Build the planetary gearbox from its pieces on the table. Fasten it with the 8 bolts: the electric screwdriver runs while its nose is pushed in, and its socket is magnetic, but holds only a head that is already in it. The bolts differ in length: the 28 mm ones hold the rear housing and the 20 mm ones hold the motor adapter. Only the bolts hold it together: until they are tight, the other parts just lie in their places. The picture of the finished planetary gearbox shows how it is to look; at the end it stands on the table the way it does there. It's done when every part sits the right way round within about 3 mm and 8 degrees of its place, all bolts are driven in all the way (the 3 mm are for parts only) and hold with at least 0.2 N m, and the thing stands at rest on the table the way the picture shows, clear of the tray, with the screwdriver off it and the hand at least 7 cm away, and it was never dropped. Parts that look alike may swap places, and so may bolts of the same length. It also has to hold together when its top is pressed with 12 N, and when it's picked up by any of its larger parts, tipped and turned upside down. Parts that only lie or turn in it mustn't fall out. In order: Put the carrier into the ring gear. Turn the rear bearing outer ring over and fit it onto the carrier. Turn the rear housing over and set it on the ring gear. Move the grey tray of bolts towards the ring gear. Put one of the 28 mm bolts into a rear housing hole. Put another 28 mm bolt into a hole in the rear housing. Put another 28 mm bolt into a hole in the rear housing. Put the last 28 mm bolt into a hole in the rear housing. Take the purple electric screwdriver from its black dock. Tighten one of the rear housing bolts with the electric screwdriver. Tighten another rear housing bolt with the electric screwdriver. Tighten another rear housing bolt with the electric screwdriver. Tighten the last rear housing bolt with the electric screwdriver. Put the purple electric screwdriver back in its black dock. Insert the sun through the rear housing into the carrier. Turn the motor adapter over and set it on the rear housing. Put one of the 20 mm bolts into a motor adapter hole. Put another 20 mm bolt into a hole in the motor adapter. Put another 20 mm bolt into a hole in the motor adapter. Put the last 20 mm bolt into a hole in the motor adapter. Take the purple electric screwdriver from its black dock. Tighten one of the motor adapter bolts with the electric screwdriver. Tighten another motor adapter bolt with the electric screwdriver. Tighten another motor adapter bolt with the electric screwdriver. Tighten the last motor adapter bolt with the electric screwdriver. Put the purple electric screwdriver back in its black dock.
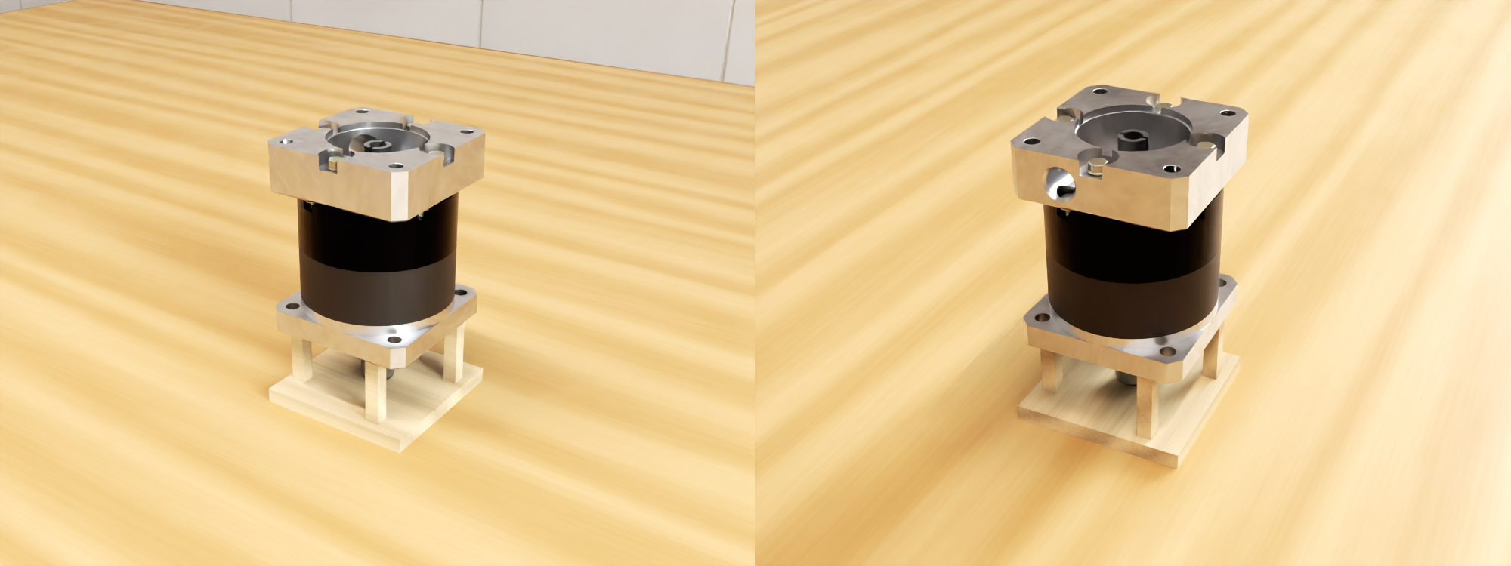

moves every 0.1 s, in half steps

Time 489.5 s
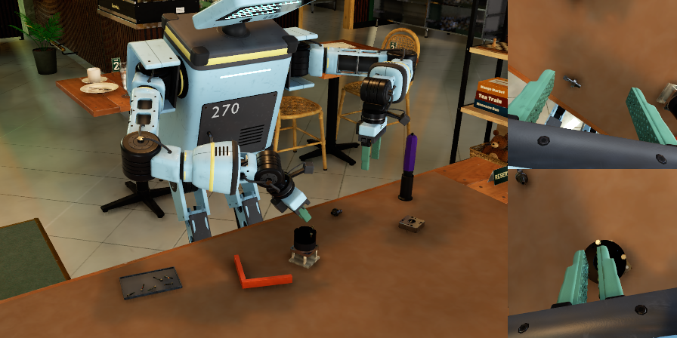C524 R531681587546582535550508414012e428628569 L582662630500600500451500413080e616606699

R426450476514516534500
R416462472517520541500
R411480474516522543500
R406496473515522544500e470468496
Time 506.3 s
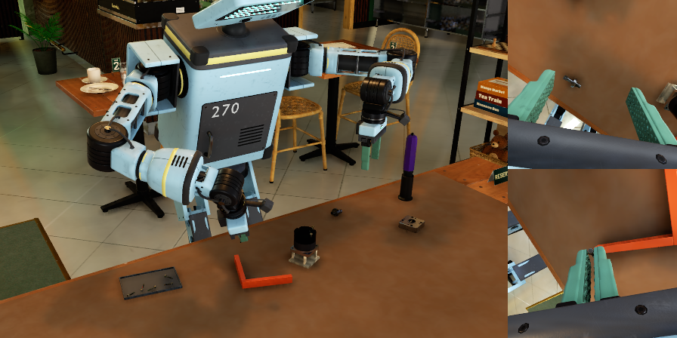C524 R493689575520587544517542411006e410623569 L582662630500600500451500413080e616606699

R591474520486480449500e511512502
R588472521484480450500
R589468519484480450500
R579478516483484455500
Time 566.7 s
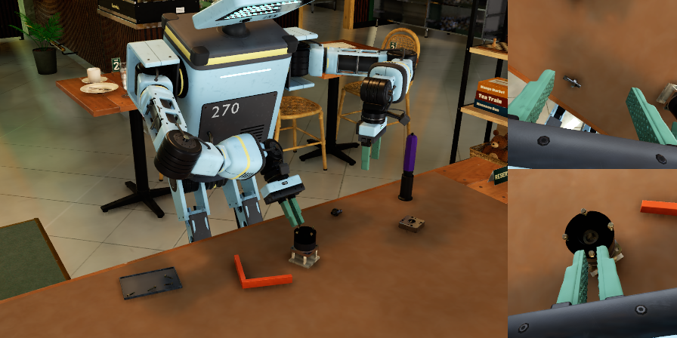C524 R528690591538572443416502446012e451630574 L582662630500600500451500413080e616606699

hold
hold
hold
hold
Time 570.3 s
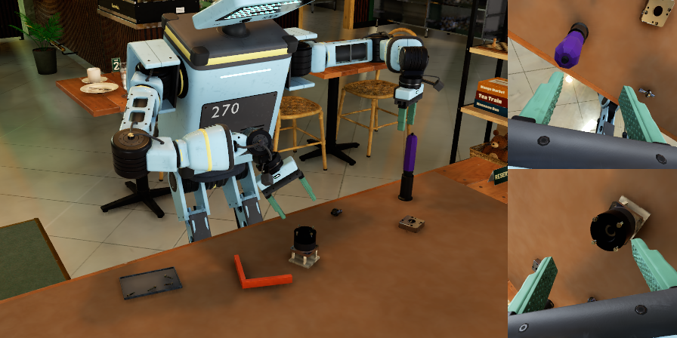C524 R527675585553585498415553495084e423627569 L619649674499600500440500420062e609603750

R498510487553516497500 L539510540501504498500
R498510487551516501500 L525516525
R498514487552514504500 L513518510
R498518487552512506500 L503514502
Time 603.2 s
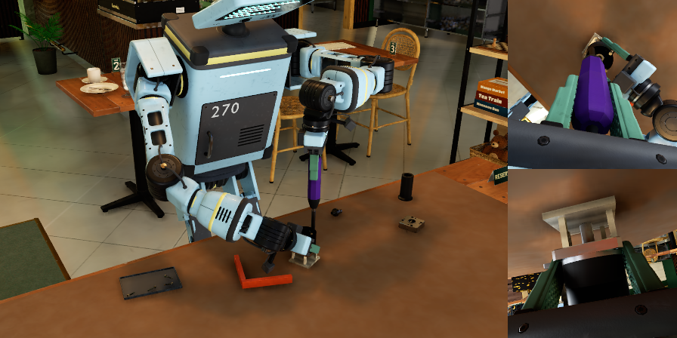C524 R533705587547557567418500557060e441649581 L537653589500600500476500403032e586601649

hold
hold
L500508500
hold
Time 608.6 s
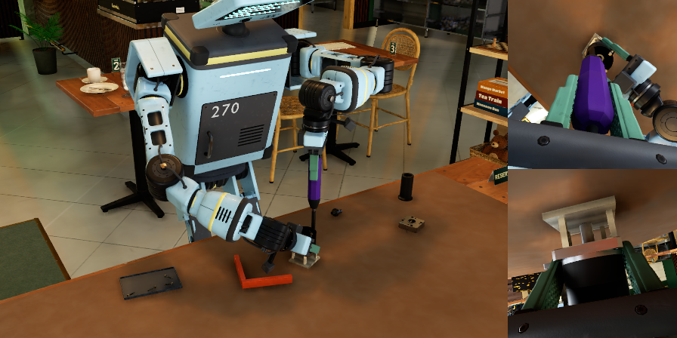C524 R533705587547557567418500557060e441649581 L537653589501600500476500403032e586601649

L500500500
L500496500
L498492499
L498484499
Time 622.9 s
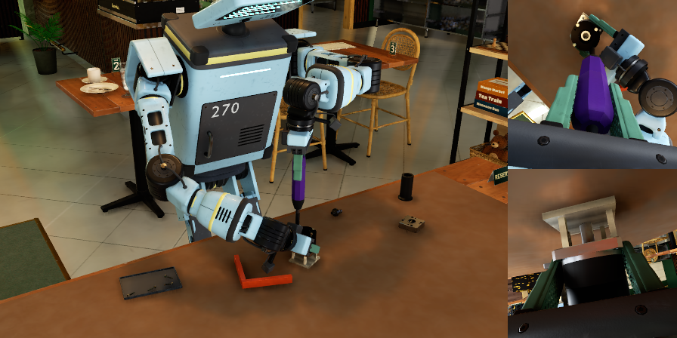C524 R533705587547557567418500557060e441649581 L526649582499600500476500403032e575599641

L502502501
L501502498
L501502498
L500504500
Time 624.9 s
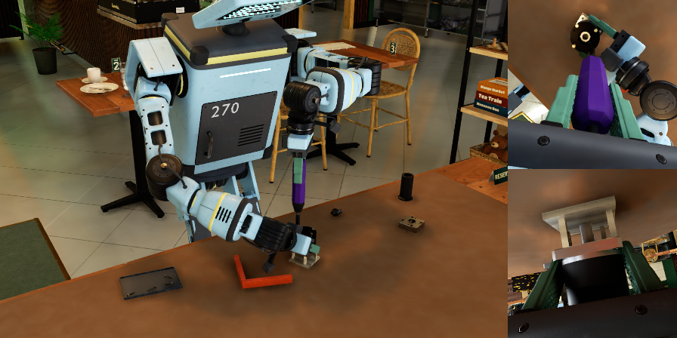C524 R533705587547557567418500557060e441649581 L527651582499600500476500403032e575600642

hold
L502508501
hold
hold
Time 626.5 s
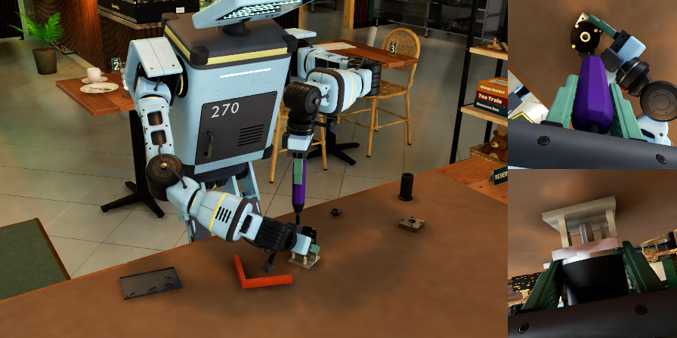C524 R533705587547557567418500557060e441649581 L527652582499600500476500403032e575600642

hold
L501510498
hold
L500508500
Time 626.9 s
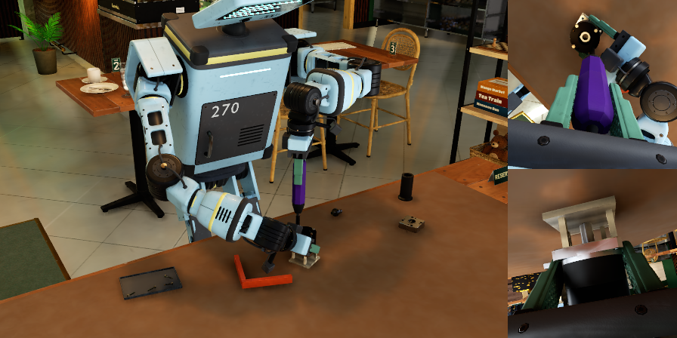C524 R533705587547557567418500557060e441649581 L527652581499600500476500403032e575601641

L500508500
hold
hold
hold
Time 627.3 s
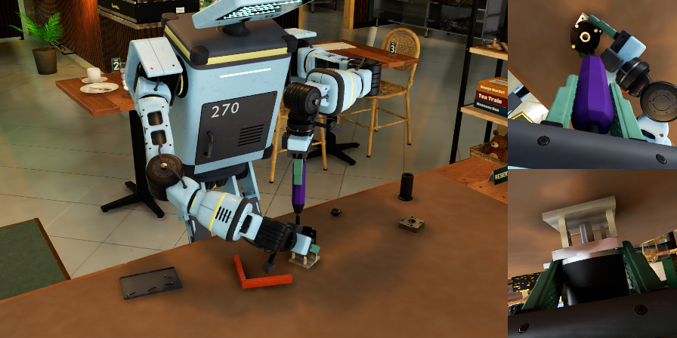C524 R533705587547557567418500557060e441649581 L527652581499600500476500403032e575601641

hold
hold
hold
hold
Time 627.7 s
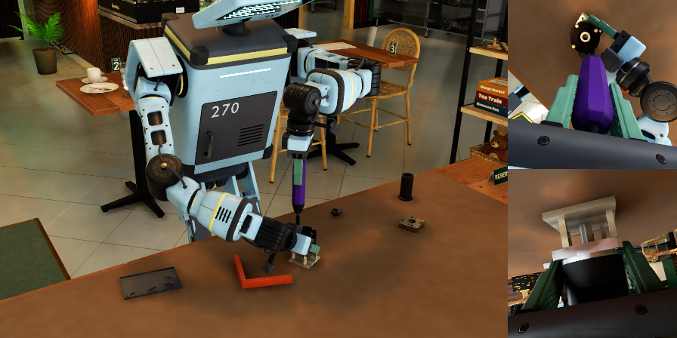C524 R533705587547557567418500557060e441649581 L527652581499600500476500403032e575601641

hold
L500508500
hold
hold
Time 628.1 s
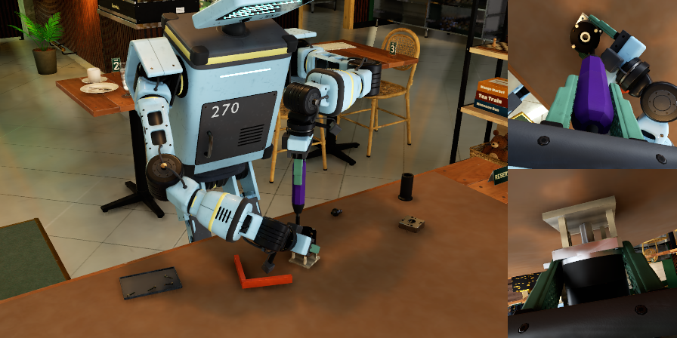C524 R533705587547557567418500557060e441649581 L527652582499600500476500403032e575601641

hold
hold
L500508500
hold
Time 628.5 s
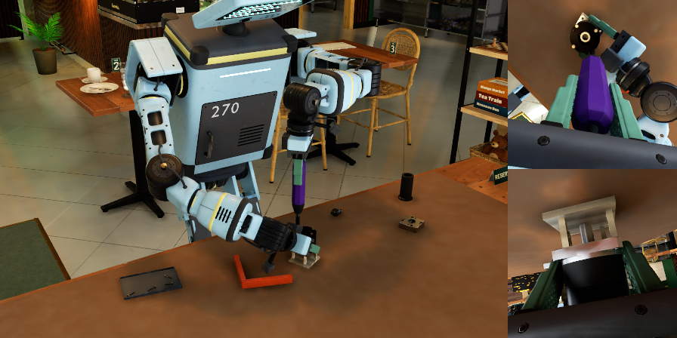C524 R533705587547557567418500557060e441649581 L527652582499600500476500403032e575601641

hold
hold
hold
L502508501
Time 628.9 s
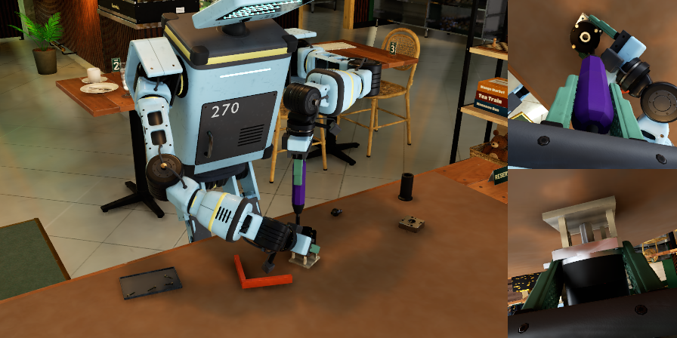C524 R533705587547557567418500557060e441649581 L527653582499600500476500403032e575601642

hold
hold
hold
L501508498
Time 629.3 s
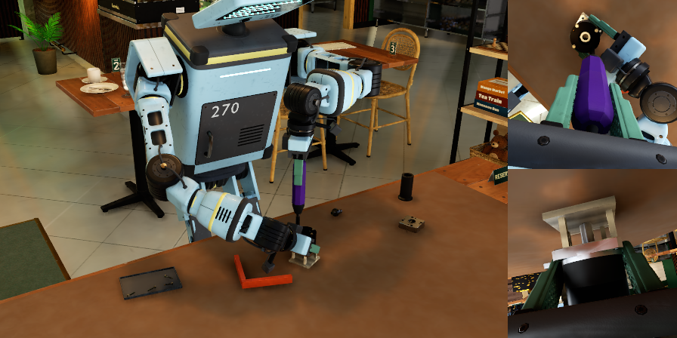C524 R533705587547557567418500557060e441649581 L527653582499600500476499403032e576601642

hold
hold
hold
hold
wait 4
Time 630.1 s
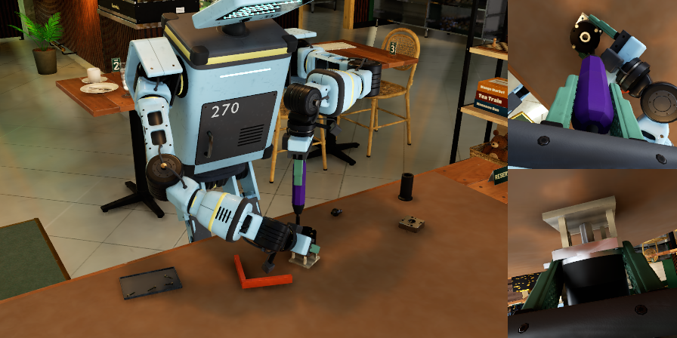C524 R533705587547557567418500557060e441649581 L527653581499600500476500403032e576601642

L500506500
L500504500
L502502501
L503496499
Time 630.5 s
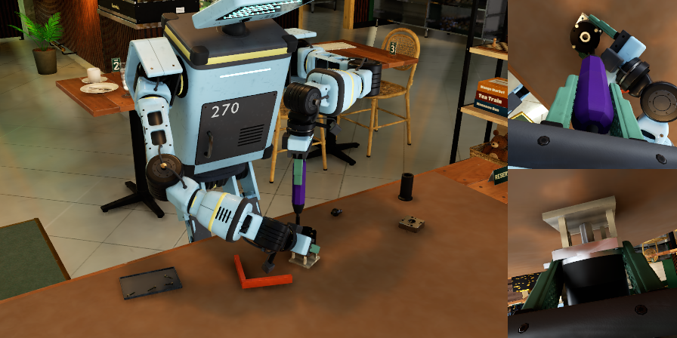C524 R533705587547557567418500557060e441649581 L527652582499600500476500403032e576601642

L503490502
L504482505
L507474511
L509476520
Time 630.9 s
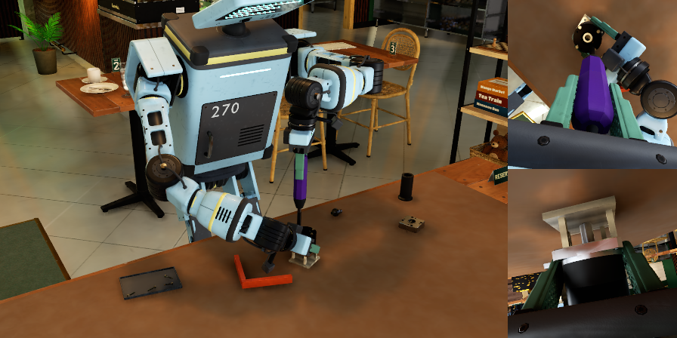C524 R533705587547557567418500557060e441649581 L528649583499600500476500403032e577599642

L509486527e524488515
L512494531
L511498528
L509496520
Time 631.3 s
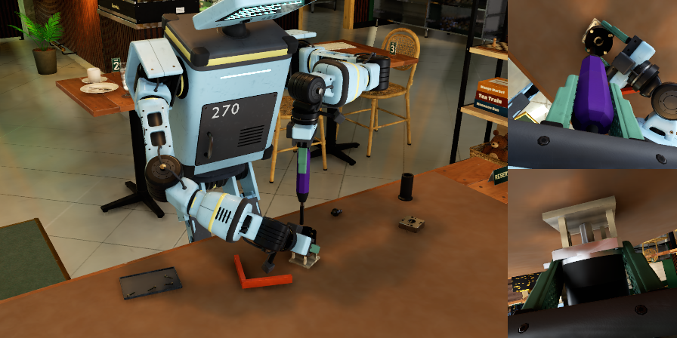C524 R533705587547557567418500557060e441649580 L530648589499600500475499403032e582598646

L504500512
hold
hold
hold
L500498500
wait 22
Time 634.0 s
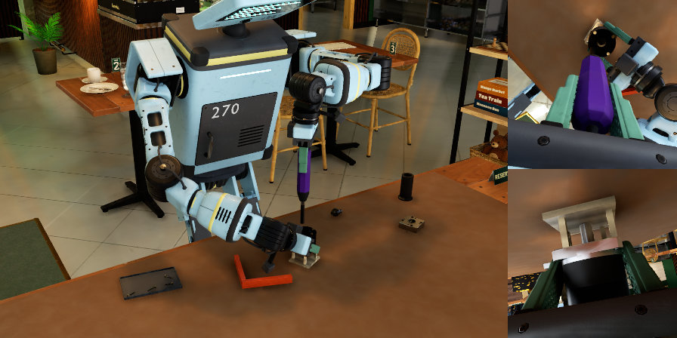C524 R533705587547557567418500557060e441649580 L530648590499600500476500403032e583598647

hold
hold
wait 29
L497498501
L495498501
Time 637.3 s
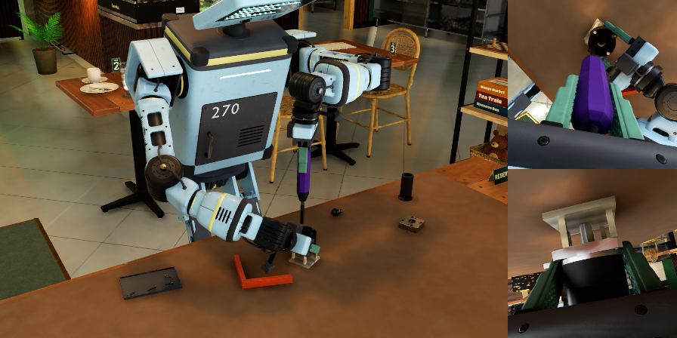C524 R533705587547557567418500557060e441649580 L530648590499600500476500403032e583598647

L492498502
L492500502
L492502502
L497504501
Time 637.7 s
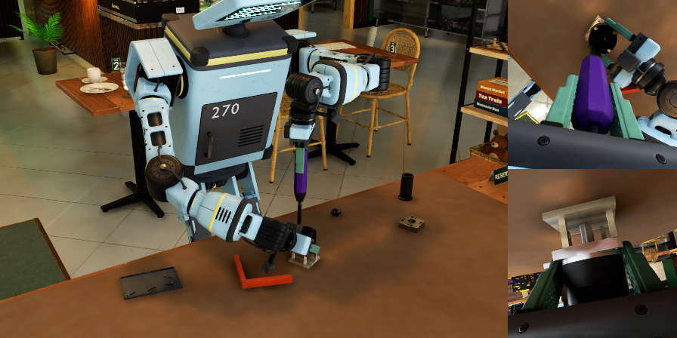C524 R533705587547557567418500557060e441649580 L528649591499600500475500403032e583599646

L500504500
L500504500
L500504500
L500504500
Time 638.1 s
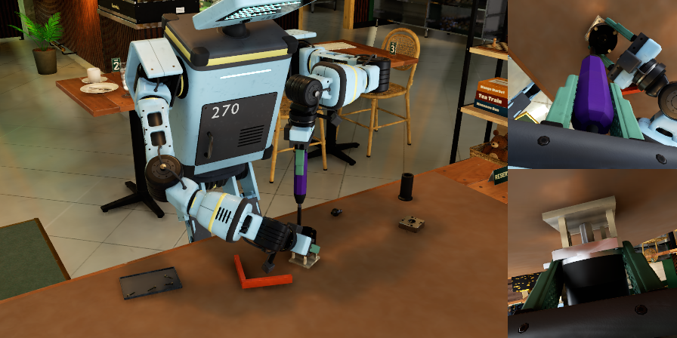C524 R533705587547557567418500557060e441649581 L528650591499600500476500403032e583599646

hold
L499502497
hold
L498502499
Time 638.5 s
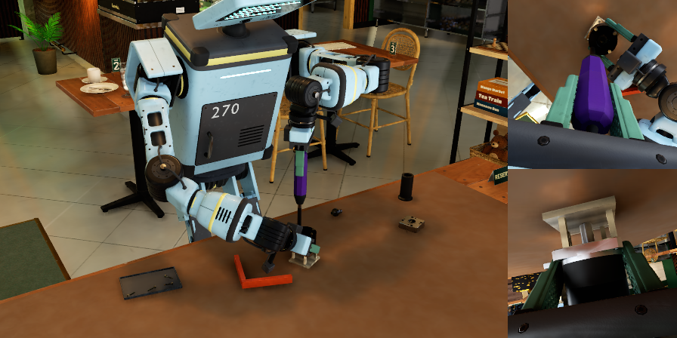C524 R533705587547557567418500557060e441649581 L528650591499600500476500403032e582600646

hold
L500506500
L500508500
L500508500
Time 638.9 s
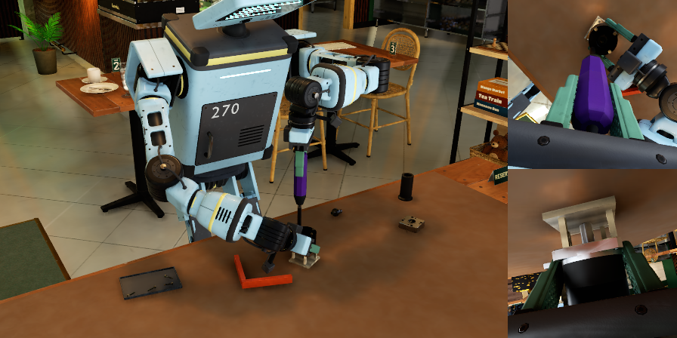C524 R533705587547557567418500557060e441649581 L528651591500600500476500403032e582600646

L500510500
L500510500
L498510499
hold
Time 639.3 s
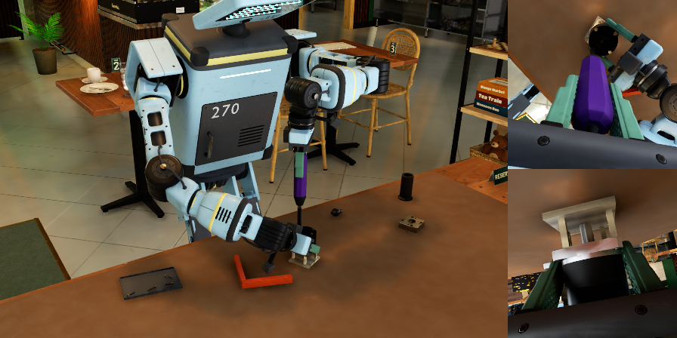C524 R533705587547557567418500557060e441649581 L528651591500600500476500403032e582600646

L501508498
hold
hold
hold
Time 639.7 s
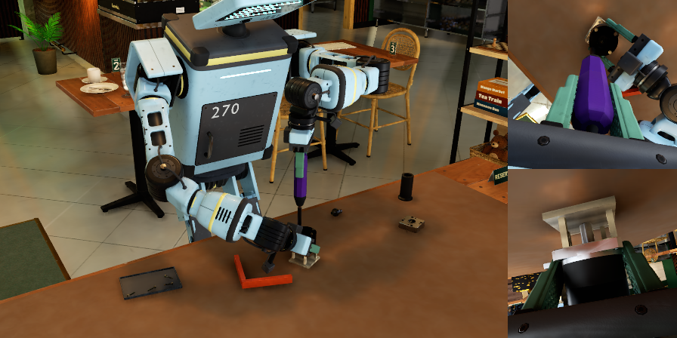C524 R533705587547557567418500557060e441649581 L528651591500600500476500403032e582600646

hold
hold
hold
hold
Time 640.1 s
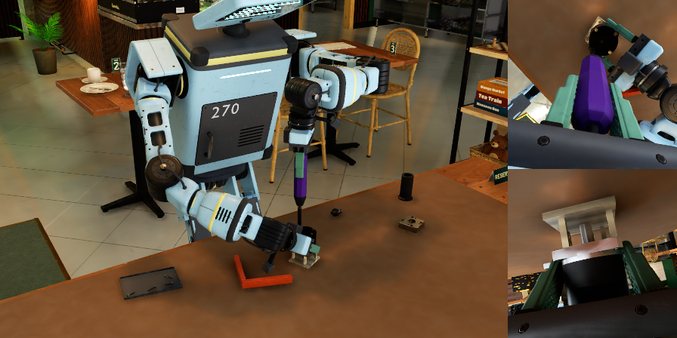C524 R533705587547557567418500557060e441649581 L528652591500600500476500403032e582600646

L500508500
hold
hold
hold
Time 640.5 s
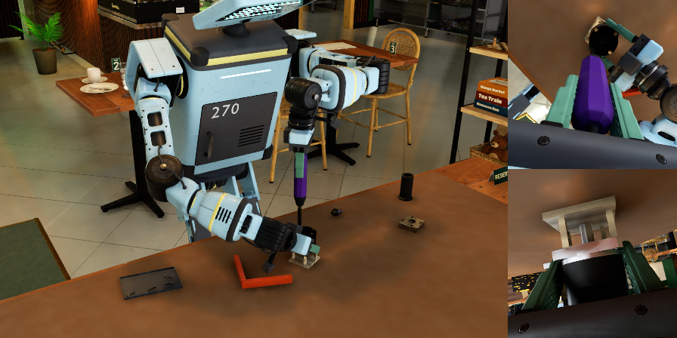C524 R533705587547557567418500557060e441649581 L528652591500600500476500403032e582600646

hold
hold
hold
hold
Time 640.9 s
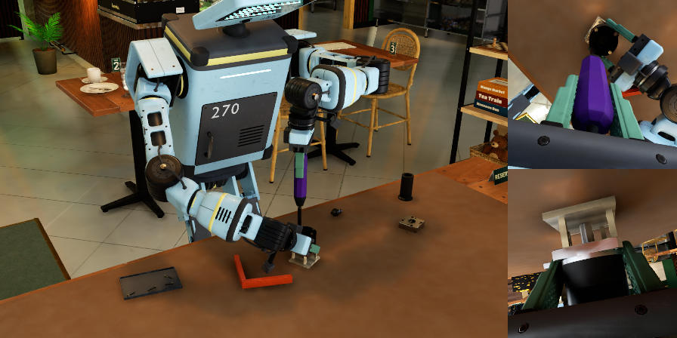C524 R533705587547557567418500557060e441649580 L528652591500600500476500403032e582600646

L501508498
hold
hold
L501508498
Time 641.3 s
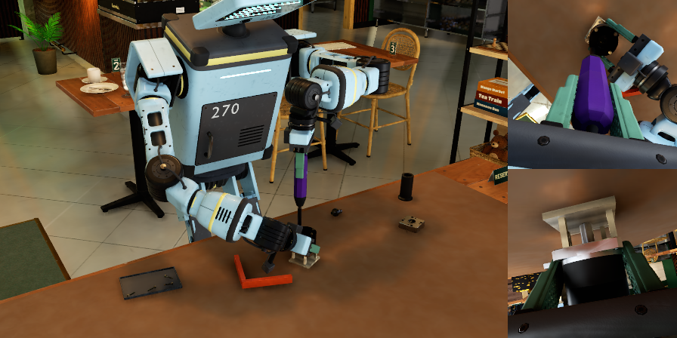C524 R533705587547557567418500557060e441649580 L528652591500600500476500403032e582601646

hold
L501508498
hold
hold
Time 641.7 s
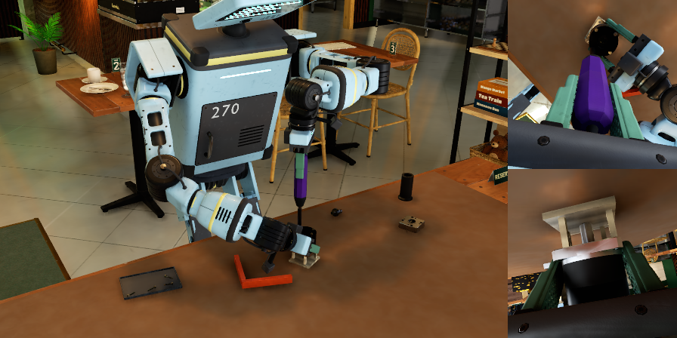C524 R533705587547557567418500557060e441649581 L528652591499600500476500403032e582601646

hold
hold
hold
L500508500
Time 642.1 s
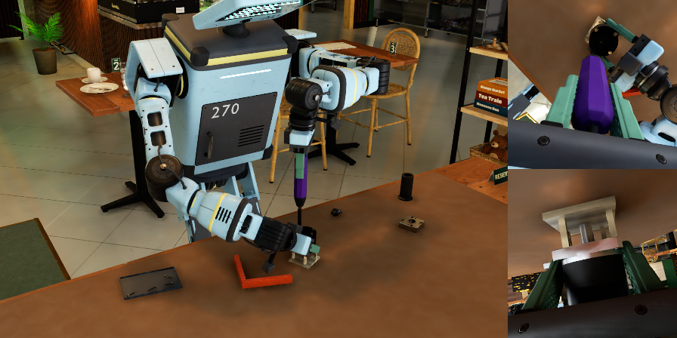C524 R533705587547557567418500557060e441649580 L528652591499600500476500403032e582601646

hold
hold
L501506498499500502500
hold
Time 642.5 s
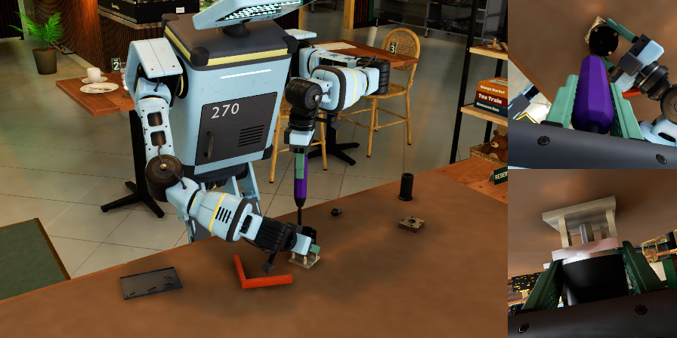C524 R533705587547557567418500557060e441649580 L528652591499600500476500403032e582601646

L500508500
hold
L498508499
hold
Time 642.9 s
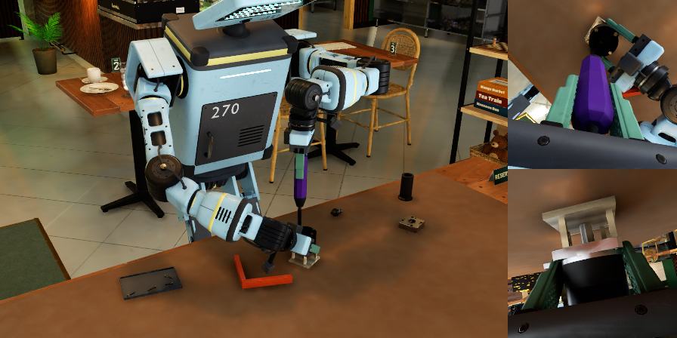C524 R533705587547557567418500557060e441649580 L528652591500600500476500403032e583601646

hold
hold
L501506498
hold
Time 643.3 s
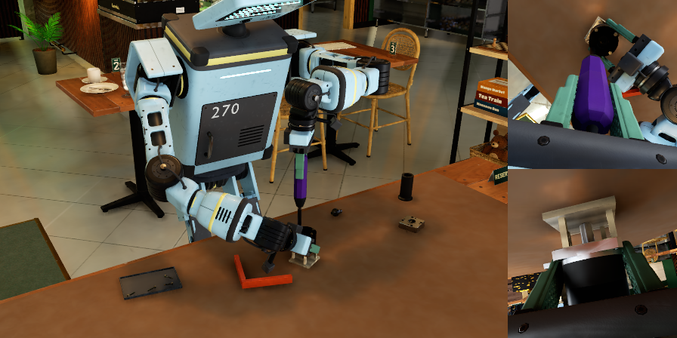C524 R533705587547557567418500557060e441649580 L528652591499600500475500403032e582601646

hold
hold
L499508497
hold
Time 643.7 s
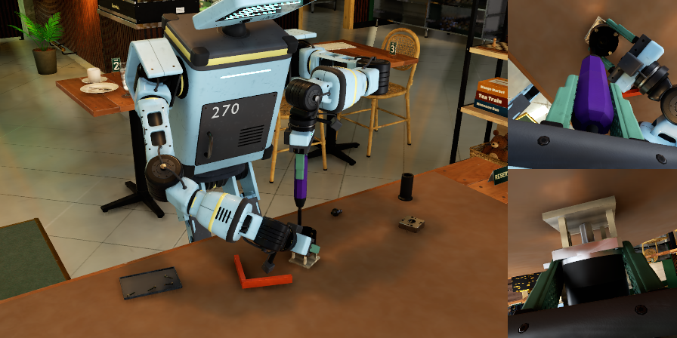C524 R533705587547557567418500557060e441649580 L528653591499600501476500403032e582601646

L501506498
hold
hold
L498508499
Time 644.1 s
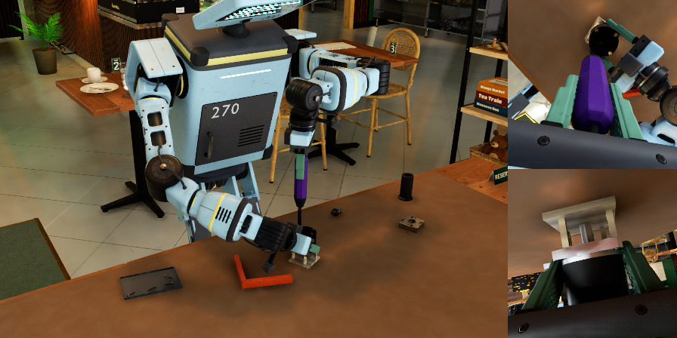C524 R533705587547557567418500557060e441649580 L529653591499600500476500403032e583601646

hold
hold
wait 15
L501504498
L501498498
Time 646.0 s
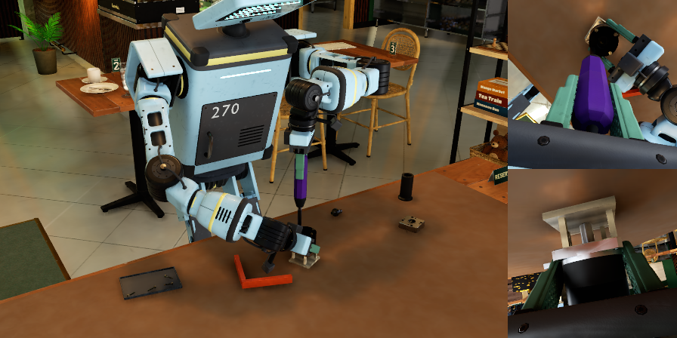C524 R533705587547557567418500557060e441649580 L528652591499600500476500403032e582601646

L500492496
L500486496
L502478492
L509472485e499480502
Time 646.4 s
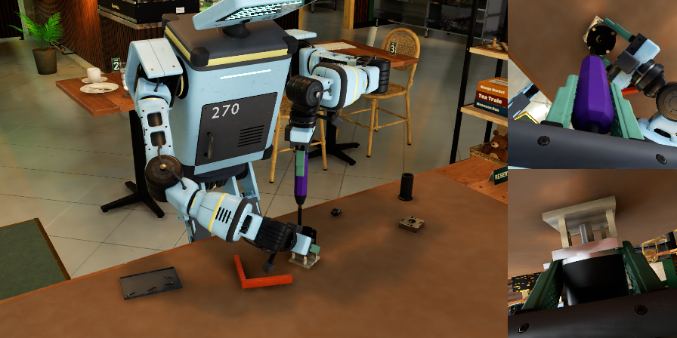C524 R533705587547557567418500557060e441649580 L529649589499600500475500403032e582600646

L518480478
L525490471
L528496466
L527500467
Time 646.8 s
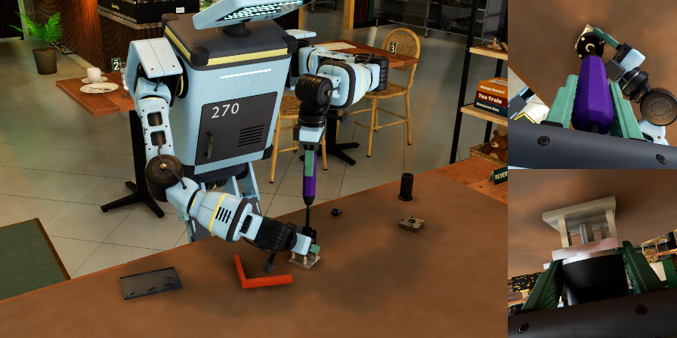C524 R533705587547557567418500557060e441649581 L534647584499600500476500403032e581598645

L522500471
L518500478
L512500484
L507500493
